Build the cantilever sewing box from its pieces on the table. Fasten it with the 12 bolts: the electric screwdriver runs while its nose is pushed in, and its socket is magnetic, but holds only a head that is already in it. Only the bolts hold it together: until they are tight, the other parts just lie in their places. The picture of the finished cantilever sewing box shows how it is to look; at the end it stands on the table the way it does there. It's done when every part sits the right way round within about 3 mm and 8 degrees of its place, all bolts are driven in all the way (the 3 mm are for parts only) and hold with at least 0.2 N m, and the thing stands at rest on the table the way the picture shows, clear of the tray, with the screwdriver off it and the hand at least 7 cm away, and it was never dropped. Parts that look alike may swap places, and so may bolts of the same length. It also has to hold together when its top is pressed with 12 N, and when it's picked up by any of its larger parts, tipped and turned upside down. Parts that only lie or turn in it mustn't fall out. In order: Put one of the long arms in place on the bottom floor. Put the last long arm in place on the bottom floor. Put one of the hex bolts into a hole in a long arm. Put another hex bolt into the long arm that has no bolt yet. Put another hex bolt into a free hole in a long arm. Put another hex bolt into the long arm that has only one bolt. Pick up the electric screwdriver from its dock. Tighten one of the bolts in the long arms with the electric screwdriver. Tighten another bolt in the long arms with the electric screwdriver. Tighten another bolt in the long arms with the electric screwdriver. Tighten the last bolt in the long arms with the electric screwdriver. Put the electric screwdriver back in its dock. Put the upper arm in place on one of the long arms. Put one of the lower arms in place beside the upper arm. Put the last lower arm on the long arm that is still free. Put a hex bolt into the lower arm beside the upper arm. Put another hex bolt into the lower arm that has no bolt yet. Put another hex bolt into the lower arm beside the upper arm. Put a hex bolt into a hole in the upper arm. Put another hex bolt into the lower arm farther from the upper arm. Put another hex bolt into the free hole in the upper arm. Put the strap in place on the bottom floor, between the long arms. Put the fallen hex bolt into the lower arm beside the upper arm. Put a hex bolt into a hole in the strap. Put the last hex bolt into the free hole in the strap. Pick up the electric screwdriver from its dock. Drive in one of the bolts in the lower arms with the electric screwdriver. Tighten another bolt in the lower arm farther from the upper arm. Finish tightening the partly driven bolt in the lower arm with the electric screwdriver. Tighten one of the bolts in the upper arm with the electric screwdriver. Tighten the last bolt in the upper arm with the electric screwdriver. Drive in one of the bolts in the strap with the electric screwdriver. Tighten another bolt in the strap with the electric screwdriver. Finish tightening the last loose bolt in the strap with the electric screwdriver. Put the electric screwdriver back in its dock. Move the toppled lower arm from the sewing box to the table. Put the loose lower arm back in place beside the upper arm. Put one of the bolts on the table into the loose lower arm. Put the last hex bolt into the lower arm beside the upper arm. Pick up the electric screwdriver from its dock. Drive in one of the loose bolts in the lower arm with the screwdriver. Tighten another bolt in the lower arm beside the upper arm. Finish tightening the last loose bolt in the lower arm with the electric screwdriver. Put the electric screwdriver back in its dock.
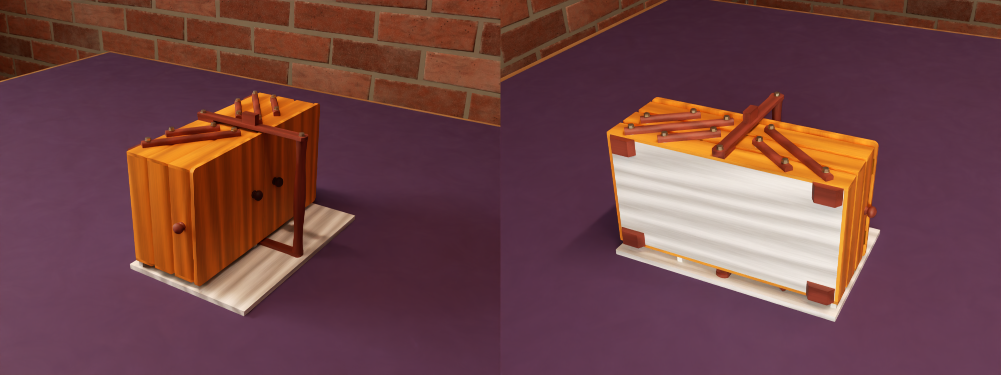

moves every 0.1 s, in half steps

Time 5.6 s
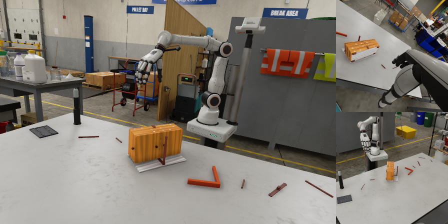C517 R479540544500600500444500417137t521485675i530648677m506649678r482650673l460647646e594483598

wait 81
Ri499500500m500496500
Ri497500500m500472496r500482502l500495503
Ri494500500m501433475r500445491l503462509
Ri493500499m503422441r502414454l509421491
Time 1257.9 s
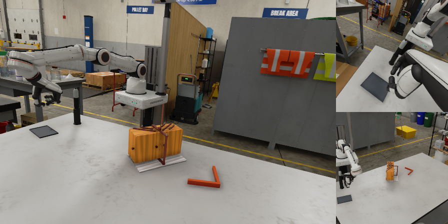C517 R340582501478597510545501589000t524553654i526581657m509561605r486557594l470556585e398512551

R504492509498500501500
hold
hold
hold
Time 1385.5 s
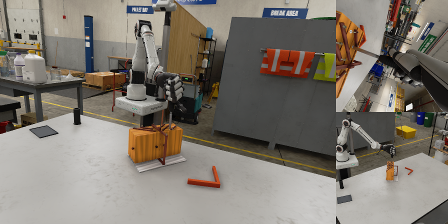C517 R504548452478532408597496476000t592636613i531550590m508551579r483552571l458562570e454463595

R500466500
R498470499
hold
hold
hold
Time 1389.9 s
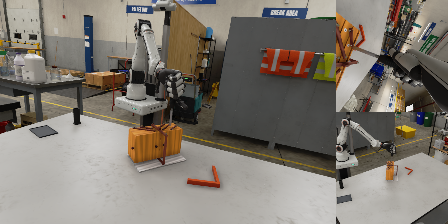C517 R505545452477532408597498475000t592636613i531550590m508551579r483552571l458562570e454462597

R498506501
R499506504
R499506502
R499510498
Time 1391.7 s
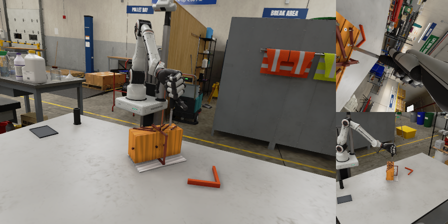C517 R505544451477532408597498475000t592636613i531550590m508551579r483552571l458562570e454462597

hold
hold
R499496502
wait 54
R498496501
R494490500500492500500
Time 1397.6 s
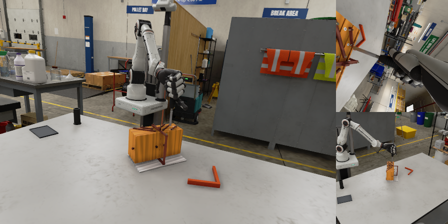C517 R505544451477532408597498475000t592636613i531550590m508551579r483552571l458562570e454462597

R488484499501482498500
R482484499502476499500
R480488497502474499500
R477490494502472499500
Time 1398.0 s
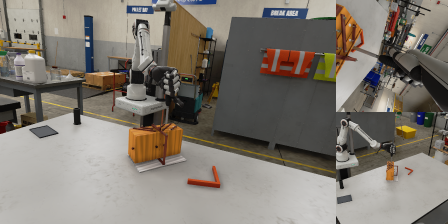C517 R502541450495532405600498494000t592636613i531550590m508551579r483552571l458562570e451462597

R471492491502470499500
R464496489502466501500
R459504489502470501500
R456508487502482499500
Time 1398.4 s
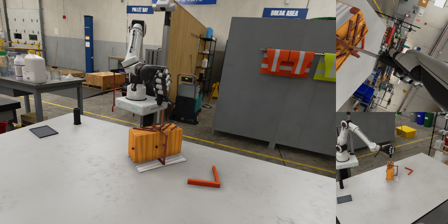C517 R496541448515532407599499516000t592636613i531550590m508551579r483552571l458562570e446464591

R462506488
R470504490
R479500494
hold
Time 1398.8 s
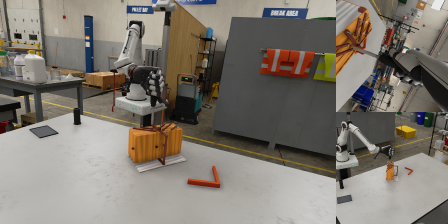C517 R490543446517532407598498517000t592636613i531550590m508551579r483552571l458562570e444465587

hold
hold
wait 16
R499498504
R499502504
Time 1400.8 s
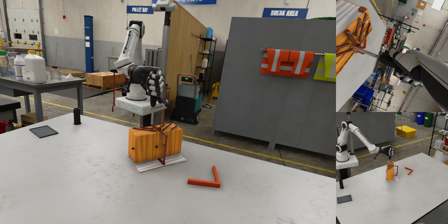C517 R490543446517532407599498517000t592636613i531550590m508551579r483552571l458562570e444465587

R499504504
R501504504
R500504506502500501500
R500504506
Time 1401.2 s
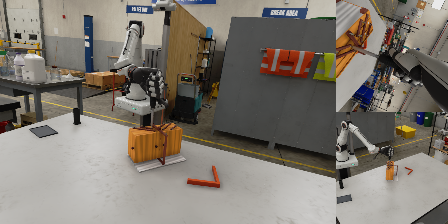C517 R490545446517532407599498517000t592636613i531550590m508551579r483552571l458562570e444466586

R499504504
hold
hold
R499496504
R499498504
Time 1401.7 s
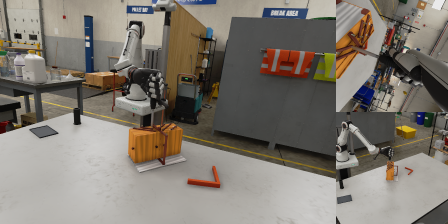C517 R490546446517532407599498517000t592636613i531550590m508551579r483552571l458562570e444466586

hold
hold
R499498502
hold
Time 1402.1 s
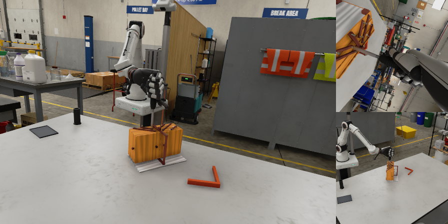C517 R490546446517532407599498517000t592636613i531550590m508551579r483552571l458562570e444466586

R499498504
hold
hold
hold
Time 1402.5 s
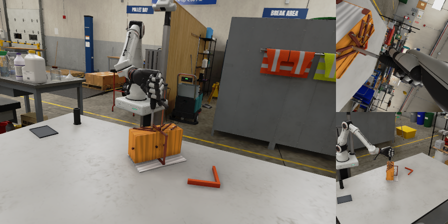C517 R490546446517532407599498517000t592636613i531550590m508551579r483552571l458562570e444466586

hold
hold
R499498502
hold
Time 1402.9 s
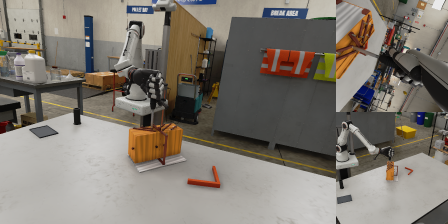C517 R490546446517532407599498517000t592636613i531550589m508551579r483552571l458562570e444466586

R499496502
R499496502
hold
R499498502
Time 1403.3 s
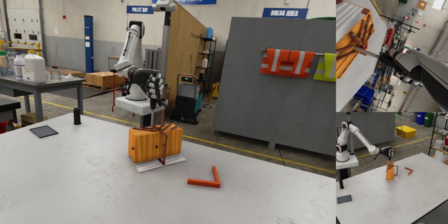C517 R490546446517532407599498517000t592636613i531550589m508551579r483552571l458562570e444466586

hold
hold
hold
hold
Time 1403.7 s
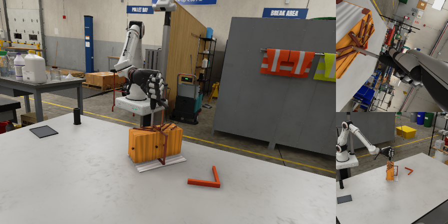C517 R490546446517532407599498517000t592636613i531550589m508551579r483552571l458562570e444466585

hold
R497498503
hold
R499498502
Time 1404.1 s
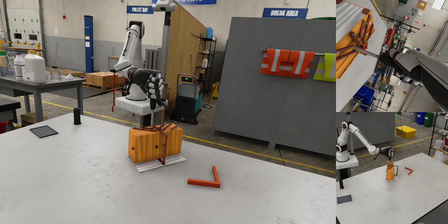C517 R490546446517532407599498517000t592636613i531550589m508551579r483552571l458562570e444466585

R501498504
hold
R500498506
R498498506
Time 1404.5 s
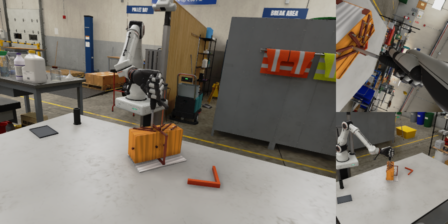C517 R490546446517532407599498517000t592636613i531550589m508551579r483552571l458562570e444466586

R495498505
R495498503
R498498499
hold
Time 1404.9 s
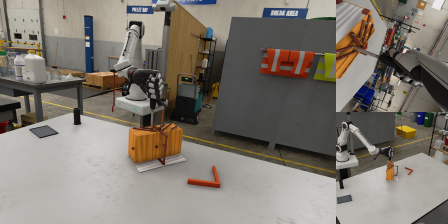C517 R490546446517533407599498517000t592636613i531550589m508551579r483552571l458562570e444466585

R502498501
hold
R501498504
R500498506
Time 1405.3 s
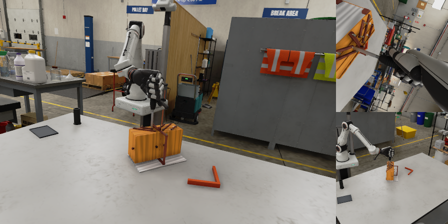C517 R490546446517533407599498517000t592636613i531550589m508551579r483552571l458562570e444466585

hold
R497498503
hold
R499500504
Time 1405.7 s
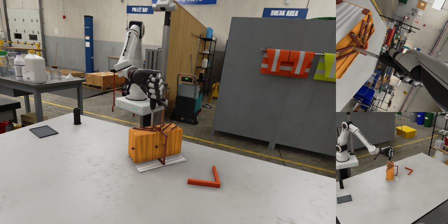C517 R490546446517533407599498517000t592636613i531550589m508551579r483552571l458562570e444466585

hold
hold
hold
hold
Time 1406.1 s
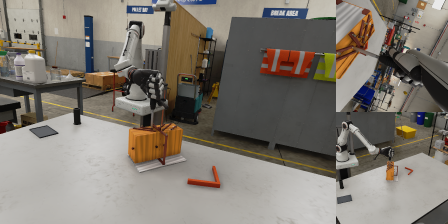C517 R490546446517533407599498517000t592636613i531550589m508551579r483552571l458562570e444466585

hold
hold
hold
hold
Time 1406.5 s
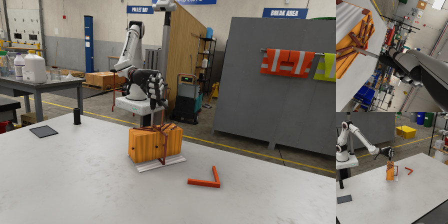C517 R490546446517533407599498517000t592636613i531550589m508551579r483552571l458562570e444466585

hold
hold
R499502502
R498506499
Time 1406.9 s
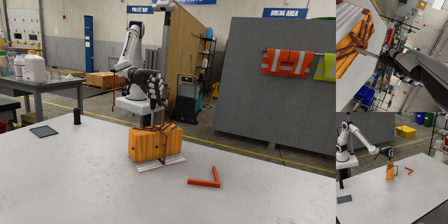C517 R490547446517533407599498517000t592636613i531550589m508551579r483552571l458562570e444466585

R499510498
R499512498
R500510500
hold
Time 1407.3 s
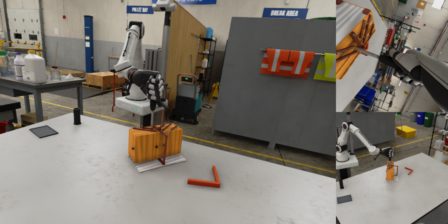C517 R490548445517534407599498517000t592636613i531550589m508551579r483552571l458562570e444467584

R499508502
hold
hold
hold
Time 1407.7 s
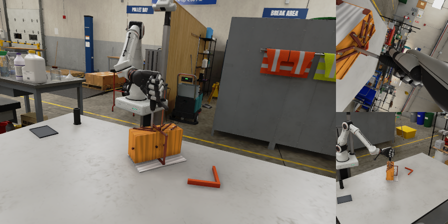C517 R490548445517534408599498517000t592636613i531550589m508551579r483552571l458562570e444467584

hold
hold
hold
hold
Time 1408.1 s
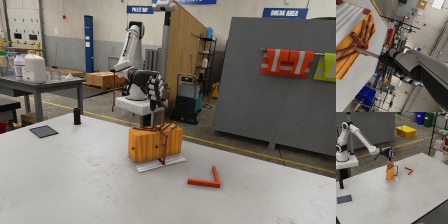C517 R490548445517534408599498517000t592636613i531550589m508551579r483552571l458562570e444467584

hold
hold
hold
hold
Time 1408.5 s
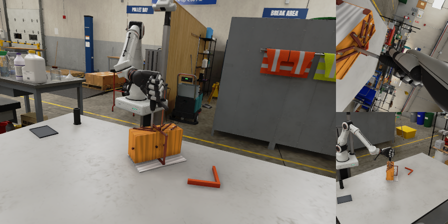C517 R490548445517534408599498517000t592636613i531550589m508551579r483552571l458562570e444467584

R499500504
R498492506
R498492506
hold
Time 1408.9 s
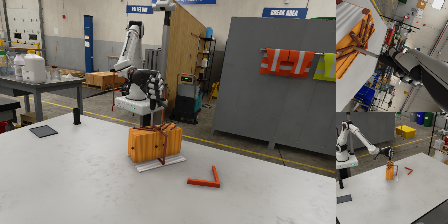C517 R490547445517533407599498517000t592636613i531550589m508551579r483552571l458562570e444467585

R499496504
hold
hold
hold
R499484504
